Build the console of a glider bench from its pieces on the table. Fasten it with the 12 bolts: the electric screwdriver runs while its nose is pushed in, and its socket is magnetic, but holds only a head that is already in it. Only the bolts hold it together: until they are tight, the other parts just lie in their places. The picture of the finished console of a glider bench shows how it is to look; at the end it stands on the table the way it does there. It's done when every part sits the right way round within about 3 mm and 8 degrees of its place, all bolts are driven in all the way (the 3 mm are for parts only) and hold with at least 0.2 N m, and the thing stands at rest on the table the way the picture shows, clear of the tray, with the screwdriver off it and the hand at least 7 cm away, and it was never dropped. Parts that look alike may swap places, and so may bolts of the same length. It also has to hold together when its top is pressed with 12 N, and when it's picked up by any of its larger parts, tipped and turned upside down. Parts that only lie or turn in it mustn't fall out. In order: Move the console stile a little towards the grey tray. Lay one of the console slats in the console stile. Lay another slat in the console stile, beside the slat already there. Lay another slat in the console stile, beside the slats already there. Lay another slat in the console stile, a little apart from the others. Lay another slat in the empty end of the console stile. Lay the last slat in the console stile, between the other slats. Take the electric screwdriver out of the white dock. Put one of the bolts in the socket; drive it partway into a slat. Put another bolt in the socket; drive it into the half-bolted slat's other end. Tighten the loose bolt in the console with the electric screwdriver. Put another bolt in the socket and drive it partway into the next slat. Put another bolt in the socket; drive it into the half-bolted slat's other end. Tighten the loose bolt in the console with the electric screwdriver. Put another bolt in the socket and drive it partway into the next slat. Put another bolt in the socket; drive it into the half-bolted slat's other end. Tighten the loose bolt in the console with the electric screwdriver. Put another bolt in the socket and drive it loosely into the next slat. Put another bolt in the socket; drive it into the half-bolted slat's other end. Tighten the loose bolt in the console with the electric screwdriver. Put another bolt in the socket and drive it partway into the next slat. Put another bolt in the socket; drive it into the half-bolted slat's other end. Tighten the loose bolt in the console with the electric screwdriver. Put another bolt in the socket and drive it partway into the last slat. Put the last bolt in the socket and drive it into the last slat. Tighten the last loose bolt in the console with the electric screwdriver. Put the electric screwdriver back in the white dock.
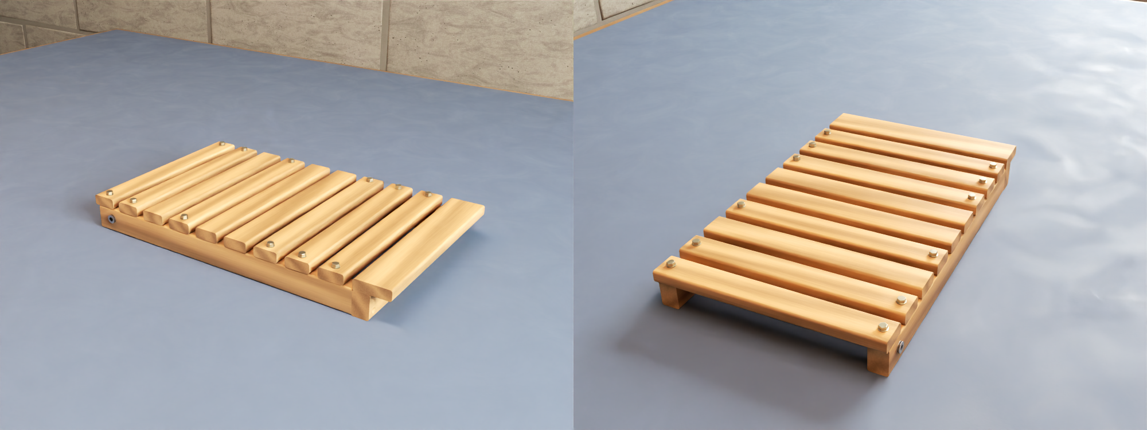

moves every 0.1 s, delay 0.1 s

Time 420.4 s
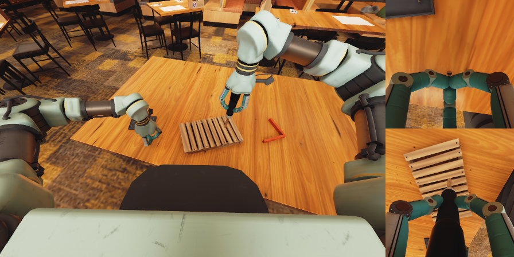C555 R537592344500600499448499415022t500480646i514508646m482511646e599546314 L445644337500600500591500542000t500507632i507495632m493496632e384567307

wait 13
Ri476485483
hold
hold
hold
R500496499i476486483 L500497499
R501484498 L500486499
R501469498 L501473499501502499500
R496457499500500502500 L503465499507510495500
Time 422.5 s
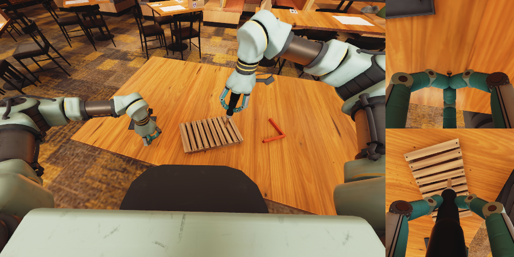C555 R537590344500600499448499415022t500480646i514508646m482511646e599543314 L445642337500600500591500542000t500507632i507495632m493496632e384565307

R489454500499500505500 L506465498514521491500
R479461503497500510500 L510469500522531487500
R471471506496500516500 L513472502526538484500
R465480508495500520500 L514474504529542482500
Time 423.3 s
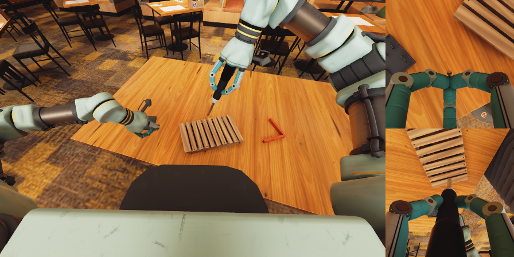C554 R518571349466593490453473416022t500480646i514508646m482511646e591545319 L454622341549581533584467457000t500507632i507496632m493496632e366564285

R468489507495501519500 L514477505520520473500
R471491506496500517500 L513479504516513471500
R473492505496500516500 L512481504513509472500e496525482
R475492505496500515500 L511482505512508474500
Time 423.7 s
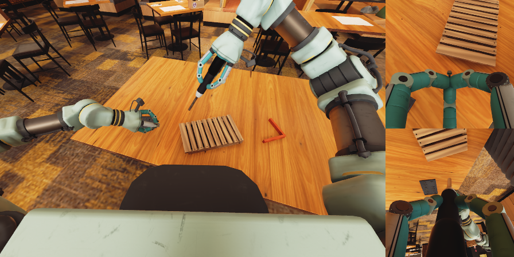C554 R507568351448584485459460418022t500480646i514508646m482511646e586552321 L460614342577554534560455434000t500507632i507496632m493496632e362567277

R476492505496500514500 L511483505512508475500e506547486
R477491505497500514500 L516482505513508474500
R477491503497500514500e483520505 L522481506513509472500
R483495502498501511500 L527484507511507476500
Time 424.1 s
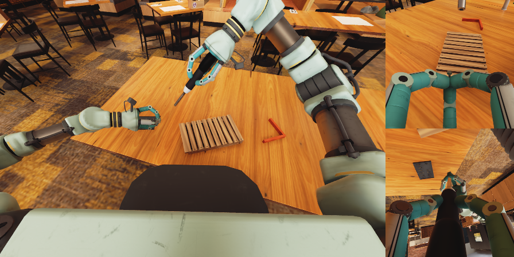C554 R499566353437575481466451420022t500480646i514508646m482511646e582558323 L464609344590529532542451424000t500507632i507496632m493496632e365584273

R490501501 L529490508507505484500
R497503500 L524494506
R500502499500500501500 L516497502
R501500498m525483483
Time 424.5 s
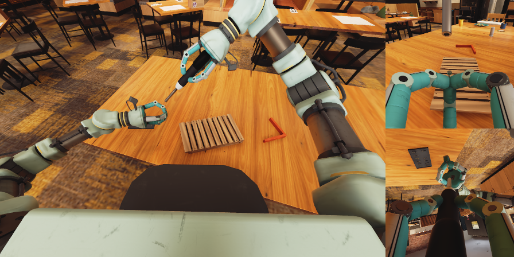C555 R495566354431570481469447421022t500480646i514508646m482511646e580560323 L472604347596510528529451418000t500507632i507496632m493496632e371593276

hold
hold
hold
hold
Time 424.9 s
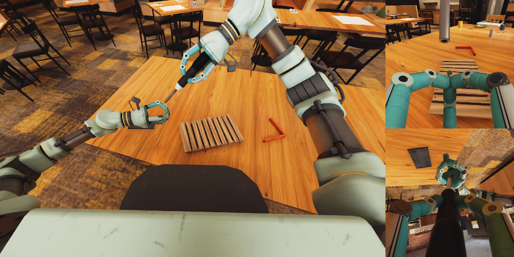C555 R495566354431570480469447421022t500480646i514508646m482511646e580561323 L473605347596510528529450418000t500507632i507496632m493496632e371594276

hold
L501498499
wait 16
R501498498
R495495496501502495500
R488492494503504487500
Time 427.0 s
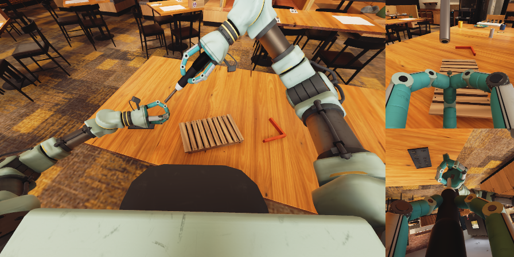C555 R494566353432571481467448421022t500480646i514508646m482511646e579560323 L473604347596510528529450418000t500507632i507496632m493496632e371594276

R480489492504505481500
R477489491504506478500
R476489491504506478500
R477489491504506478500
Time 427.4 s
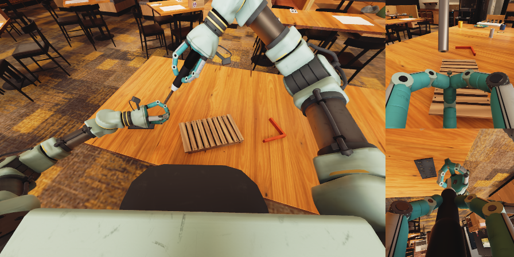C554 R487563351451587489451462422022t500480646i514508646m482511646e571547326 L473604347596510528529450418000t500507632i507496632m493496632e371594276

R478490492504506478500
R478490492504506478500
R478490491504506478500
R478489491505506478500
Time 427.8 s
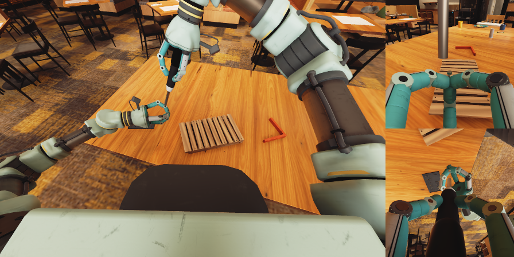C555 R480561349474597495438480424022t500480646i514508646m482511646e556532325 L473604347596510528529450418000t500507632i507496632m493496632e371594276

R478489491505506478500
R479491492505506479500
R483497493504505483500
R489505495502503489500
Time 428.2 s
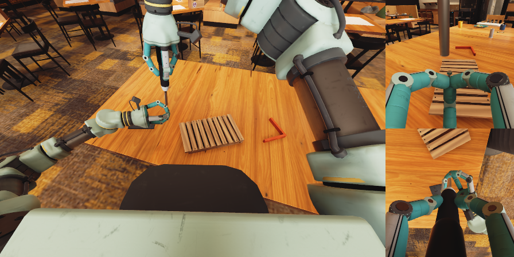C554 R473560347497600501431498428022t500480646i514508646m482511646e540520321 L473604347596510528529450418000t500507632i507496632m493496632e372594276

R496507497
hold
R502500499501500500500
hold
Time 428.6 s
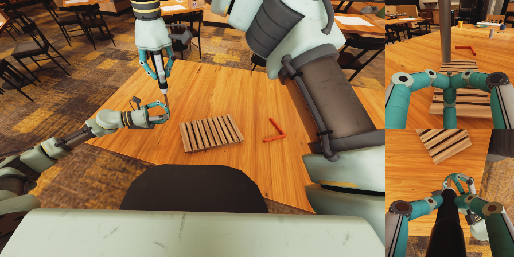C555 R473562347500600501430501428022t500480646i514508646m482511646e536520320 L473604347596510528529450418000t500507632i507496632m493496632e372594276

hold
hold
hold
hold
hold
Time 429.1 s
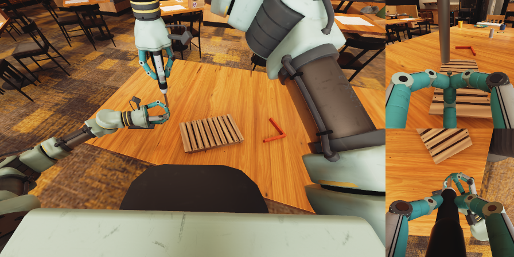C554 R473562347500600501430501428022t500480646i514508646m482511646e536520320 L473604347596510528529450418000t500507632i507496632m493496632e372594276

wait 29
L501498499
Rm524483483 L501495500
L500492502
L499489503
L499489503
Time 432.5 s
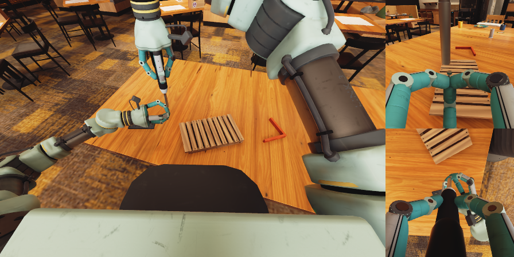C554 R473562347500600501430501428022t500480646i514508646m481511646e536520320 L473603348596510528529450418000t500507632i507496632m493496632e371593277

hold
hold
L501497499
hold
